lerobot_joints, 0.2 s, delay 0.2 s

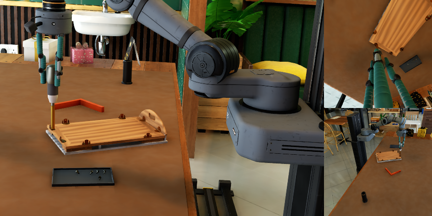R joints -10 39 54 37 -34 105 17, 647 -213 179, 2 -2 -100, -98 -19 -2, 37. Torso joints 684. Base. Camera 337 1227 528, -1 -96 -28, -100 -1 6
{"j1.pos": -10.1, "j2.pos": 38.9, "j3.pos": 53.8, "j4.pos": 37.3, "j5.pos": -33.8, "j6.pos": 105.4, "j7.pos": 16.9, "grip.pos": 29, "t1.pos": 684.3, "forward.pos": 0.0, "left.pos": 0.0, "turn_left.pos": 0.0}

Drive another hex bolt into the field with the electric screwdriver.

{"j1.pos": -10.4, "j2.pos": 39.2, "j3.pos": 54.5, "j4.pos": 37.4, "j5.pos": -33.5, "j6.pos": 104.7, "j7.pos": 17.2, "grip.pos": 15, "t1.pos": 684.0, "forward.pos": 0.0, "left.pos": -0.2, "turn_left.pos": 0.0}
